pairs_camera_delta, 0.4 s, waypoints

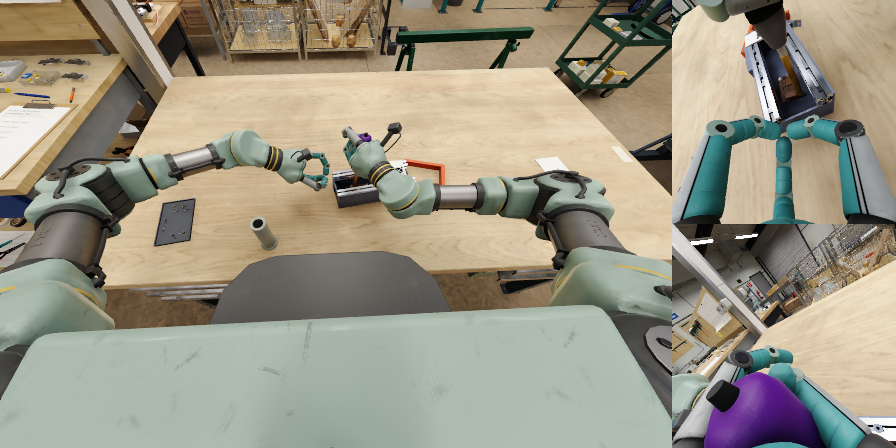R 23 -236 583, -50 -76 42, 32 29 90, 11, tips 0 3 136, -13 -8 57, 19 -13 85. L -29 -138 662, 80 16 58, 22 81 -54, 8, tips 0 12 133, 10 -6 133, -10 -6 132. Base. Camera 579, 0 -49 -87

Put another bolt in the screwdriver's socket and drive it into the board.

R: position x=+0 y=+0 z=+0 rotation rx=-0.4 ry=+0.5 rz=+0.6 grip=-11 thumb thumb_x=+0 thumb_y=+2 thumb_z=-1 index index_x=+28 index_y=+21 index_z=-36 middle middle_x=-40 middle_y=+13 middle_z=-63 | L: position x=-1 y=+1 z=+0 grip=-1 thumb thumb_x=+0 thumb_y=-1 thumb_z=+0 index index_x=+0 index_y=+1 index_z=+0 middle middle_x=+0 middle_y=+0 middle_z=+0 | base forward=+0 left=+0 turn_left=+0.0
